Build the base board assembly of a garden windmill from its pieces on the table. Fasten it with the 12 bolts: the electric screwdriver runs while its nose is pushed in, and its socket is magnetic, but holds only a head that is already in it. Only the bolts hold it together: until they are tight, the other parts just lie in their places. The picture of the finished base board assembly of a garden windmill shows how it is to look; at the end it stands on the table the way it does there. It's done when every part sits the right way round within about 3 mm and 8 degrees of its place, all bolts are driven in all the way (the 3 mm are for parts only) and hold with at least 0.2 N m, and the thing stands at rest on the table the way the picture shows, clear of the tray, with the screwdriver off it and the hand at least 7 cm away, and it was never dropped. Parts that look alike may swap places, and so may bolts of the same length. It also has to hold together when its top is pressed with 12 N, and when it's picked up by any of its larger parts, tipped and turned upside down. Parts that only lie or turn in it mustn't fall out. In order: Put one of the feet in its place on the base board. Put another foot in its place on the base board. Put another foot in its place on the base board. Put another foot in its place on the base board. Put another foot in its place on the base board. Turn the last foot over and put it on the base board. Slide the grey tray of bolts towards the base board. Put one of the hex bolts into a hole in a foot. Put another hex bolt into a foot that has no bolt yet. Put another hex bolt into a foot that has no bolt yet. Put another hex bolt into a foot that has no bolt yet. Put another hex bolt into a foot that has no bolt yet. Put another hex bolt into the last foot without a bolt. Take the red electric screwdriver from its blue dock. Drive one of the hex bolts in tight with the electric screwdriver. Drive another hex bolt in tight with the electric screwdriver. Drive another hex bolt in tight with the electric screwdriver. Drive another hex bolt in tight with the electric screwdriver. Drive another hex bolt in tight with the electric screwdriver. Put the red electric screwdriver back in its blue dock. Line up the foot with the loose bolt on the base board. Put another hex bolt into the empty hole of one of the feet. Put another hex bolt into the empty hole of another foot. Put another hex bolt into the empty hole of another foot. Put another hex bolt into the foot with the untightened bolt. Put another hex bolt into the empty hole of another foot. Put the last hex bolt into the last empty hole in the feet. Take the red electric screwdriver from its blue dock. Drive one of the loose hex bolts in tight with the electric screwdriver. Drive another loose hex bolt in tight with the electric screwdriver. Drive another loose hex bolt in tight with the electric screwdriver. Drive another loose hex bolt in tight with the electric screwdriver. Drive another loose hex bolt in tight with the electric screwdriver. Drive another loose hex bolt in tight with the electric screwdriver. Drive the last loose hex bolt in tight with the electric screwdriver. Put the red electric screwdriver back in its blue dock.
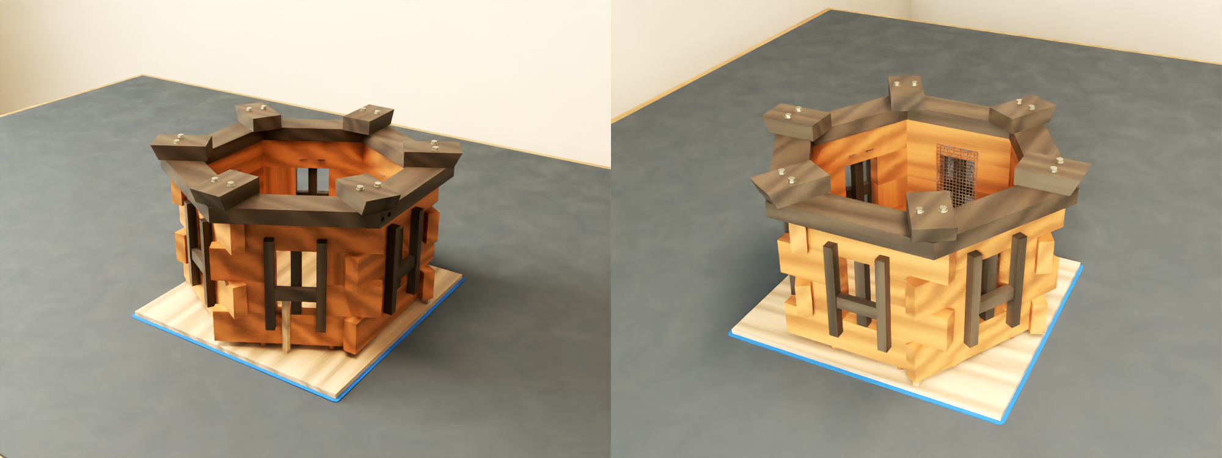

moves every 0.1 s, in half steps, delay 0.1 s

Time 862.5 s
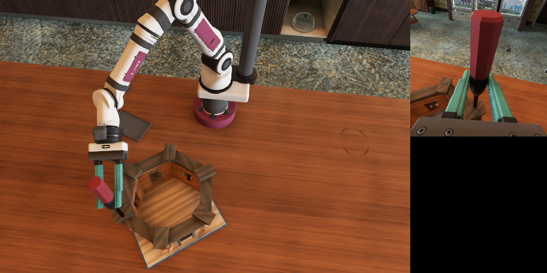C558 R444664302504544410400501496030

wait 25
R500498500
R500488500
R500484500
R501476499
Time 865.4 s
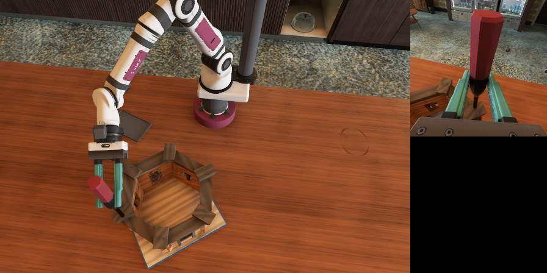C558 R444663302504544410400500496030

R512472492
R528470480499500501500
R550472463
R569476452499502501500
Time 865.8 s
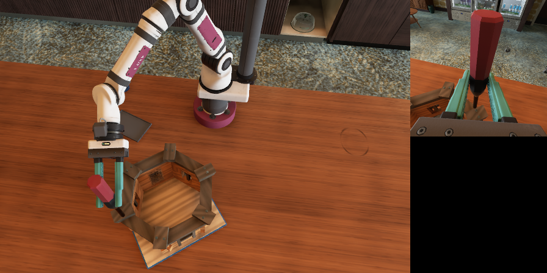C558 R448657299503544410400499496030

R578482449
R575492455499500499500
R562502464
R547512474
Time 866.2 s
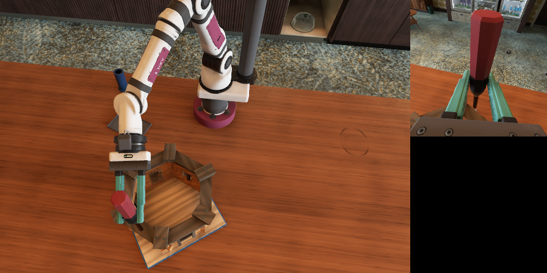C558 R463654288502544410400500497030

R528518486500498500500
R513518494
R504512496
R503508497
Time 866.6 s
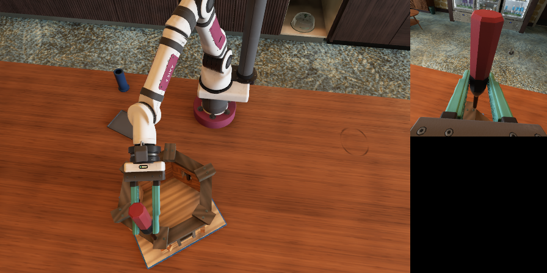C558 R468658286503544410400500497030

hold
hold
hold
hold
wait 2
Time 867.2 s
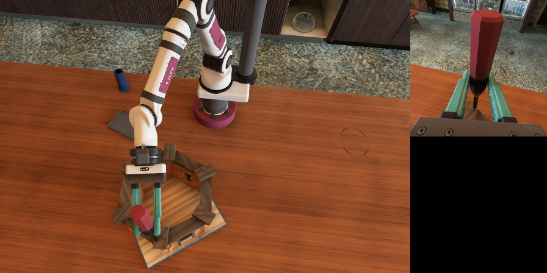C558 R468659285503544410400500496030

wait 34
R500500503
R500500506
R498500507
R500502506
R500504506
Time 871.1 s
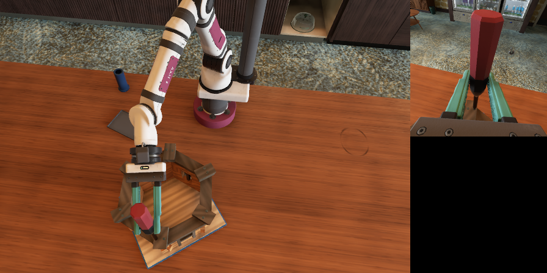C558 R468659286503544410400500496030

R501504504
R500504503
R500506500
R500508500
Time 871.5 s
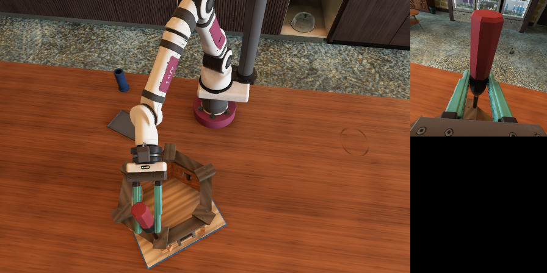C558 R468660287503544410400500496030

R500508500
R499508501
R499506501
R500506500
